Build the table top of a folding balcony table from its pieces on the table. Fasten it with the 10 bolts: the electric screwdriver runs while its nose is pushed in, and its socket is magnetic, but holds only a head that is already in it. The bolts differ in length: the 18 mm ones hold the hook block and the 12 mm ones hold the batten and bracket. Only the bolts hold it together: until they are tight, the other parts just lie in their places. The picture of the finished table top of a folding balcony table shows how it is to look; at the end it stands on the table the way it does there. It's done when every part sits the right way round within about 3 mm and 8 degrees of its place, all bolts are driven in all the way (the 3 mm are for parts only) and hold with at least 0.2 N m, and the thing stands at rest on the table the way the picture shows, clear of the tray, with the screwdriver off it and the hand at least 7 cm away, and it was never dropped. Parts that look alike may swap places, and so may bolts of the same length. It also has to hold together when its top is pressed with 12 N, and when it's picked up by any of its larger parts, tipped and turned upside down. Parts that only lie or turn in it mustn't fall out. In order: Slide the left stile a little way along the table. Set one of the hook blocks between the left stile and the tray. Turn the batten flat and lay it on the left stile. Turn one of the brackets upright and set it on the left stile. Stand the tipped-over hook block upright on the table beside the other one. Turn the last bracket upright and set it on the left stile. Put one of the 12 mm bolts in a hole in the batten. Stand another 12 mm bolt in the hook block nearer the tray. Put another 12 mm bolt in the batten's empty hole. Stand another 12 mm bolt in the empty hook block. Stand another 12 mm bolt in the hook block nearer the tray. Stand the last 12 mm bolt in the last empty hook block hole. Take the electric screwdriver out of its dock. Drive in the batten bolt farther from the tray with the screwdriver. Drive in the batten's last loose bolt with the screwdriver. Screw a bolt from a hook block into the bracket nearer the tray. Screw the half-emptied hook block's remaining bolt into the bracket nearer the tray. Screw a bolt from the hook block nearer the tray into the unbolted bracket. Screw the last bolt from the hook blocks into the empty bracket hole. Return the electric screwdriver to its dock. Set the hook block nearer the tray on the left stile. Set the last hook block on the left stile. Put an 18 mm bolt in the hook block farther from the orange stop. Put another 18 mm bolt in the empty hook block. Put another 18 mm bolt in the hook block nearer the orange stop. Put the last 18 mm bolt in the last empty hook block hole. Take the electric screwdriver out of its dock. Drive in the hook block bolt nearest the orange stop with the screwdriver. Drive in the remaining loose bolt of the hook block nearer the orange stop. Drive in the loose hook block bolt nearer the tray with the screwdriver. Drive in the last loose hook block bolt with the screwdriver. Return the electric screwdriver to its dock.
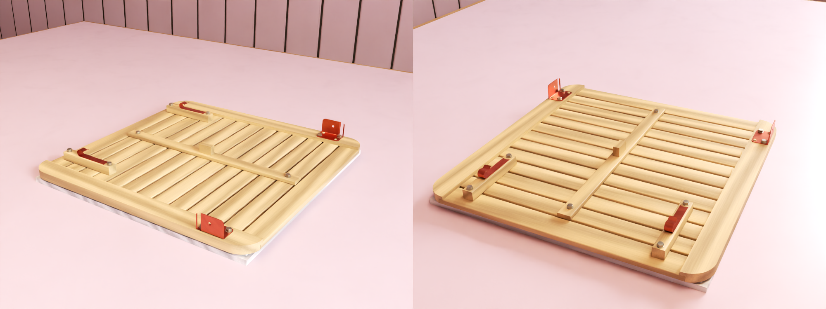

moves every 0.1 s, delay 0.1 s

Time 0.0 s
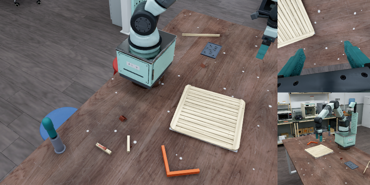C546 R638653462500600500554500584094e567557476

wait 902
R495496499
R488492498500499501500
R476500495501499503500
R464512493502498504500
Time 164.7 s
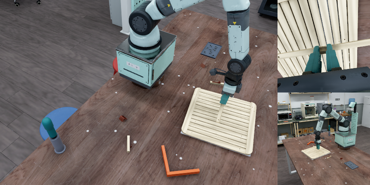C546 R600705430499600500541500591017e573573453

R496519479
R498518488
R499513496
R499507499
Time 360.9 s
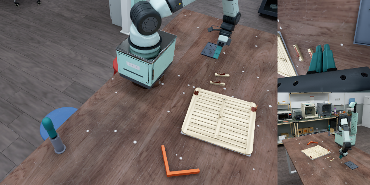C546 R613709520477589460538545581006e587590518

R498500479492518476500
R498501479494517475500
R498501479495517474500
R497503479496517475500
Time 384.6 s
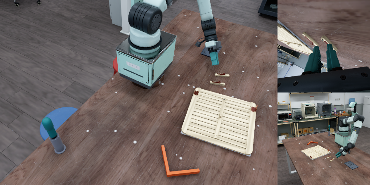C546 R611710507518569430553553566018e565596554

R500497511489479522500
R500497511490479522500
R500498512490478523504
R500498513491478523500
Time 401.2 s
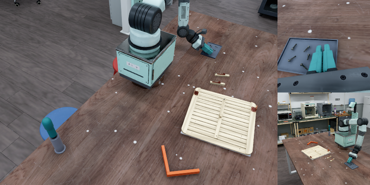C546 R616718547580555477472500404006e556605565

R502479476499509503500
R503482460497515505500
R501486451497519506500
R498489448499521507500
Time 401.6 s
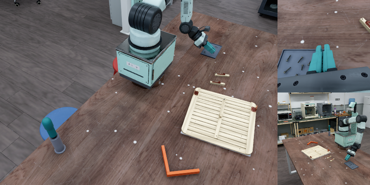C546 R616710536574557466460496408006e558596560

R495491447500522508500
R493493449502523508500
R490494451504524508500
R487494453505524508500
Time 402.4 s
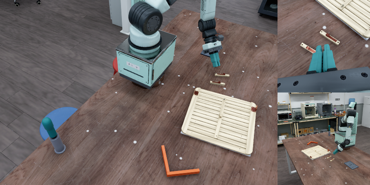C546 R608703493522575437411489455006e575580531

R489496463513528501500
R491497465513528499500
R494498468513527496500
R497498467512528494500
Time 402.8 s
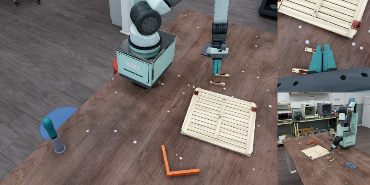C546 R603702478498586449401493493006e580573508

R499498465511528492500
R501498465511527490500
R501499465510526490500
R501499463509526489500
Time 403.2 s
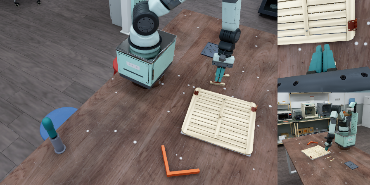C546 R602701463491594468406503534006e579569486

R501499462508526489500
R499500461508526489500
R498501460508525489500
R496501458507526488500
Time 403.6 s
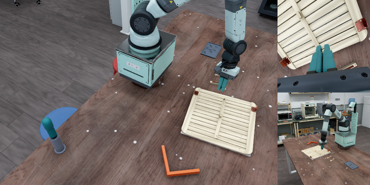C546 R602701447497598483427510568006e574567467

R494501458506525488500
R493502458506524489500
R491503457506525488500
R489504459506524488500
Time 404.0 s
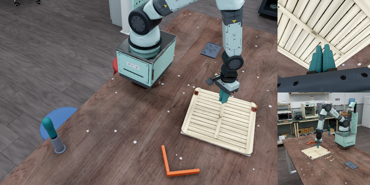C546 R599701428510599491461512591006e565568447

R485505457505524488500
R483506457504523488500
R482508460504521489500
R481510460504521489500
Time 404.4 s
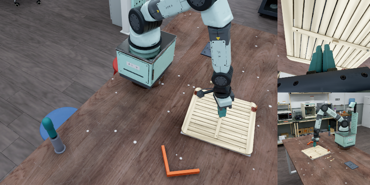C546 R593704410525597493498508600006e550572429

R482513467503517490500
R485515475502513493500
R491516486501508496500
R496516494
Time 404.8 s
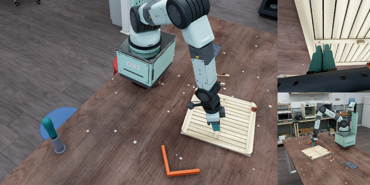C546 R586709396535593489524502597006e536579416

R498510498
hold
R500500500
hold
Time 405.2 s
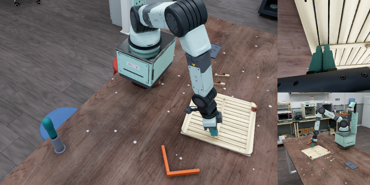C546 R584713394537592488527501596006e536583413

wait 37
R501501500
R501503500
R501504500
R500505500
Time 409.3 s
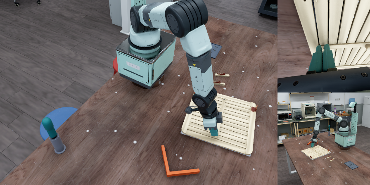C546 R585714394536592488527501596006e536584413

R500506500
R500505500
R500504500
R500504500
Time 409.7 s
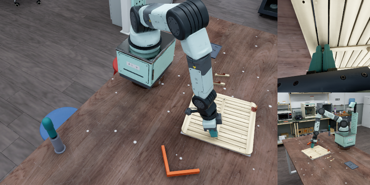C546 R585716394536592488527501596006e537585412

R500503500
hold
R500500500
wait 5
R500500500500500500508
hold
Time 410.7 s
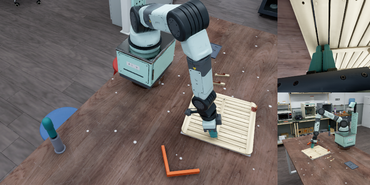C546 R585717394536592488527501596006e537586412

hold
hold
hold
hold
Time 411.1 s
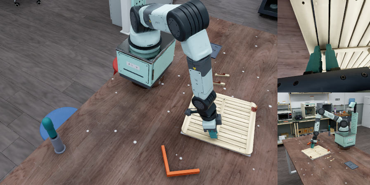C546 R585717394536592488527501596014e537586412

hold
hold
hold
hold
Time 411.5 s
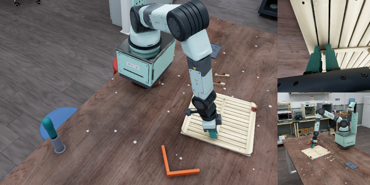C546 R585717394536592488527501596014e537586412

hold
hold
hold
hold
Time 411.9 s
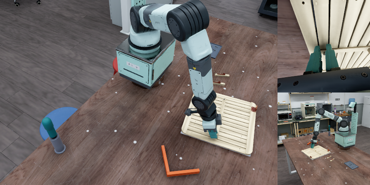C546 R585717394536592488527501596014e537586412

hold
hold
hold
hold
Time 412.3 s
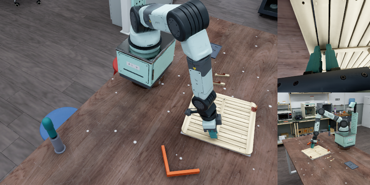C546 R585717394536592488527501596014e537586412

hold
hold
hold
hold
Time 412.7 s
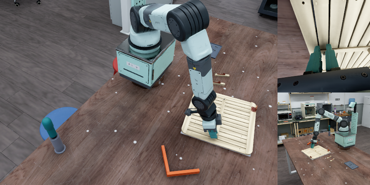C546 R585717394536592488527501596014e537586412

hold
hold
hold
hold
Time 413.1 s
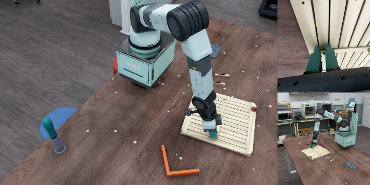C546 R585717394536592488527501596014e537586412

hold
hold
hold
hold
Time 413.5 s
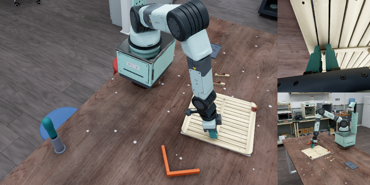C546 R585717394536592488527501596014e537586412

hold
hold
hold
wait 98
R500492501
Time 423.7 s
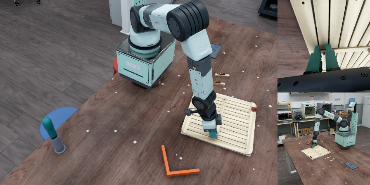C546 R585717394536592488527501596014e537586412

R501482504499498500500
R505476515497493502500
R511477529495487503500
R514482539493483504500
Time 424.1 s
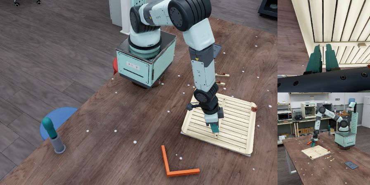C546 R586709399536593488520505598014e538580416

R515486545491480505505
R515491546491480505500
R516493547492480505500
R516494549492479505500
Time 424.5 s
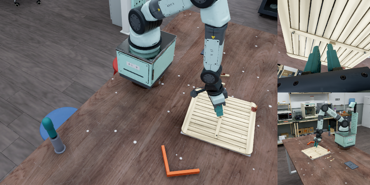C546 R593704418533593487490518598019e555570433

R514495548492479505500
R513496548492479506500
R514496548493479506500
R513497549493479505500
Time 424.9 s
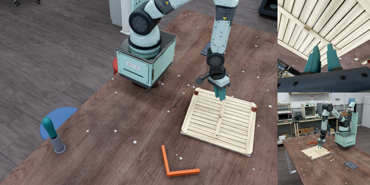C546 R599702439530594485458527587019e570566457

R513498550493479505500
R512499550493479505500
R511500549493479506504
R510501549493479506500
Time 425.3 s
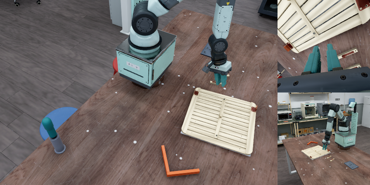C546 R605701461527595485431530565019e576566482

R510501549493480505500
R509501550493479505500
R509500549494479506500
R509502550494479506500
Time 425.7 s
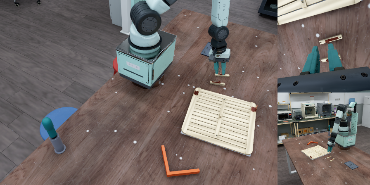C546 R609701482524595483412529537023e576567506

R509503551494479506500
R508504550494479506500
R507504550495479506500
R506505551495478506500
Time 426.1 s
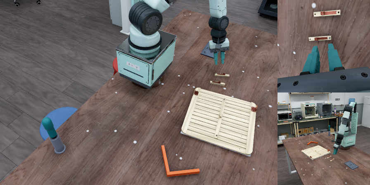C546 R613702504521596481403522504023e572570523

R506506551495478506500
R505507549495479506500
R505508549495479506500
R505510549495479506500
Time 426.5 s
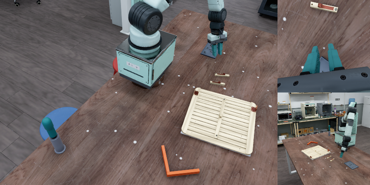C546 R616705526518596480405512471023e569575533

R504512547496480506500e501519517
R503514541497483505500
R502517533498486504500
R501518522498490503500
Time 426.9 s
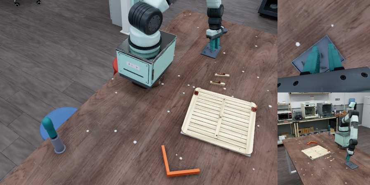C546 R618711545516596479416502445023e570583541

R500518512499495501500
R501512504
R501505500
hold
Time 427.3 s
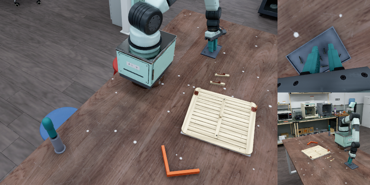C546 R618717550516596478420499439023e572590544

R500500500
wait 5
R500500500500500500496
R499502500500499501500
R499505500501498501500
R500506500501499500496
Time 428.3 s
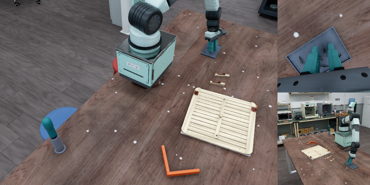C546 R618717550515597479421499439019e572590544

R500505500
R500504501500500500496
R500503501
R500503500
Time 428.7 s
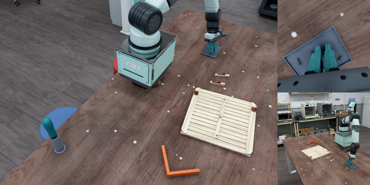C546 R618720550515597480421499438011e573592544

R500504500
R500503500
R500500500
hold
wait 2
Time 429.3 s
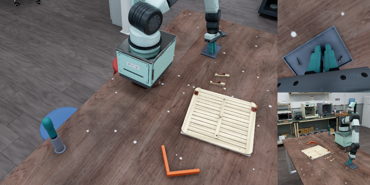C546 R618720550515597480421499438011e573592544

hold
R500500500500500500497
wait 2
R500500500500500500497
hold
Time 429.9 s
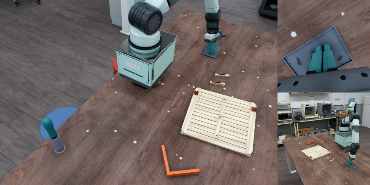C546 R618720550515597480421499438007e573592544

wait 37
R500499500
R500494500
R500488499
R502489495500503500500
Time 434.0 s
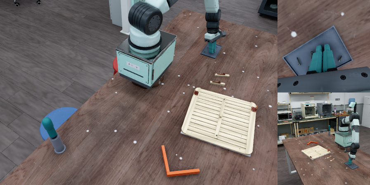C546 R618719550515597480421499438006e573592544

R504495490500505500500
R504503491500504500500
R502508496
R501507499
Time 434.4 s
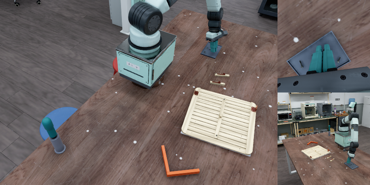C546 R619717547514597479418500442006e574590542

hold
R500500500
hold
hold
hold
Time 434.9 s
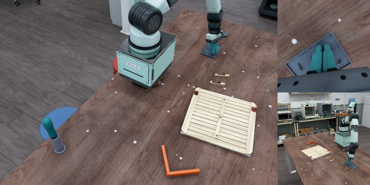C546 R619719547514597479418500442006e574591542

R500501500
R500503500499501500500
R500504500
R500504500
R500503499
